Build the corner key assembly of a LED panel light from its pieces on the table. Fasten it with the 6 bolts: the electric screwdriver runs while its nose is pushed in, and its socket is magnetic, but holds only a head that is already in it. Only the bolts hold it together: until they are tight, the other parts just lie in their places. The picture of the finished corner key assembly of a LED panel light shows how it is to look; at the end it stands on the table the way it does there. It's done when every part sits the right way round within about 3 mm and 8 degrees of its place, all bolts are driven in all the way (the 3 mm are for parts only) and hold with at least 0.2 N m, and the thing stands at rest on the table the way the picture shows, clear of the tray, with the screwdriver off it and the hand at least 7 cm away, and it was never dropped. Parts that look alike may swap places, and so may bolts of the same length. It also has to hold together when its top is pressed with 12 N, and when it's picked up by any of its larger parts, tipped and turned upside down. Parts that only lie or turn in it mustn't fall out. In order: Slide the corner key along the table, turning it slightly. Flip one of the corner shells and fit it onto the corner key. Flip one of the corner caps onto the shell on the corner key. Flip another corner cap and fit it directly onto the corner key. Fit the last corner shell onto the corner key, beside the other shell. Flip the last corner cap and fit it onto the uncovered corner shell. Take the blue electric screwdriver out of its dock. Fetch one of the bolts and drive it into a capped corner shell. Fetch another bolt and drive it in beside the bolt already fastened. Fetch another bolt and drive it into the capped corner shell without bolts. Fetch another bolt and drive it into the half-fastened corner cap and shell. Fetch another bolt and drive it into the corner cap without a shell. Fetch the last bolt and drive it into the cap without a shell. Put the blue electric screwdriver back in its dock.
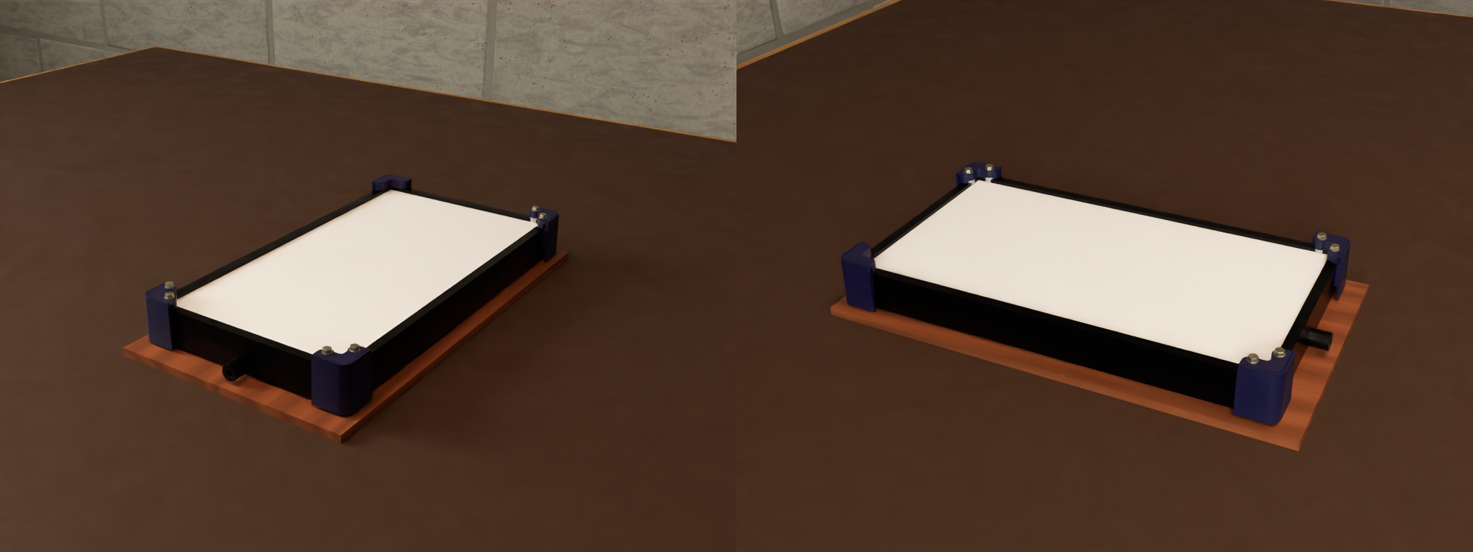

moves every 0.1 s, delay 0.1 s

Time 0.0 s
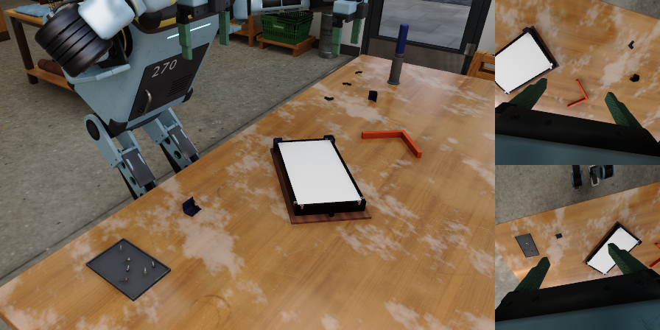C532 R477577481500600500560500580110e424558438 L568597547500600499560501580110e561576616

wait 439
R501501500500501500460
R505506500500503500460e498497501
R510513500500505500460e497493501
R514519500500507500460e498491502
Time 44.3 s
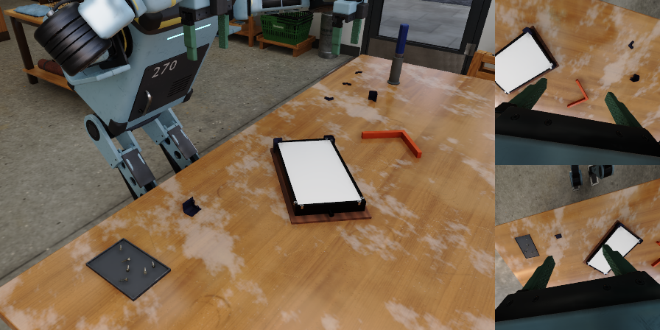C532 R479579481500600500563500578083e424558438 L568598547500600499560501580110e561576616

R519525501500509500460e499490503
R523532501500512500460e506496504
R527535501500514499473
R530538500500515499500
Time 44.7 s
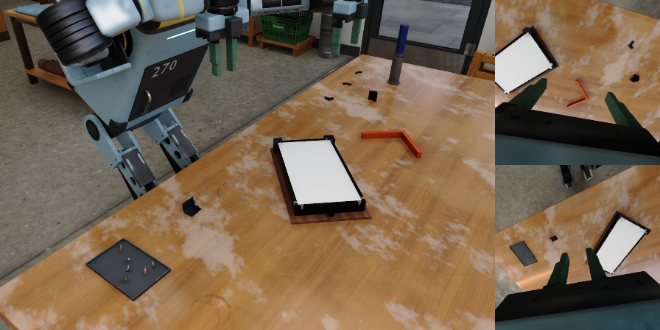C532 R487591481500600500574501567025e425554439 L568597547500600499560501580110e561576616

R531540500500516499500
R530540500500516500500e522514504
R530540500500516500500
R530540500500516499500
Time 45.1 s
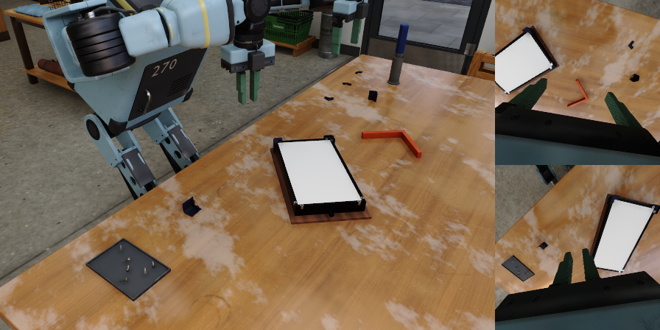C532 R503611481499600500590501544020e437562441 L568597547500600499560501580110e561575616

R530540500500515499500
R530539500500515499500
R529539501500515499500
R525536500500513499500
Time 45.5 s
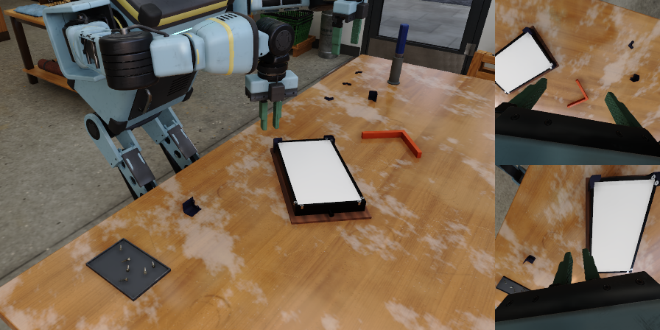C532 R514627481499600500597501525020e445569444 L568597547500600499560501580110e561575616

R520530500500510499500
R514524500500507500500
R509519500500505500500
R505513500
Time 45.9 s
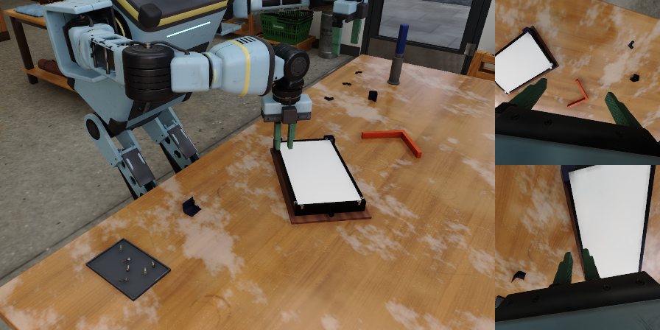C532 R522639481499600500599501512020e452576448 L568597547500600499560501580110e561575616

R502510500500501499500
R501507501
R500505501
R500503500
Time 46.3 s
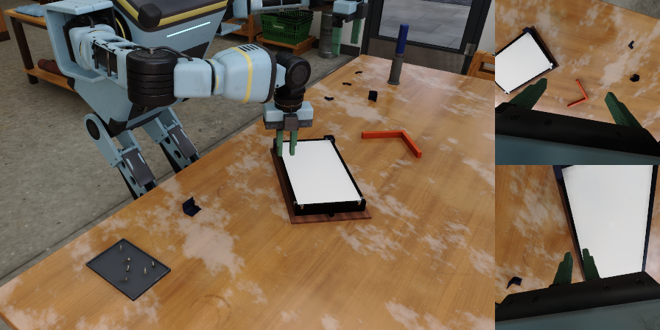C532 R523643481500600500600500510020e453579449 L568597547500600499560501580110e561575616

R500502500
hold
R500501500
hold
